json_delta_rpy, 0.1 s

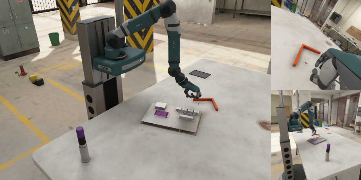R 464 244 55, -4 16 -99, 96 28 1, 1, tips 17 35 106, 18 59 108, 6 43 74. Base. Camera 1010 -934 815, -58 66 -48, 77 64 -4

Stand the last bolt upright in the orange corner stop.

{"arm": {"position": {"x": -4.8, "y": 11.1, "z": -2.2}, "rotation": {"roll": 1.3, "pitch": 0.5, "yaw": -0.2}}}
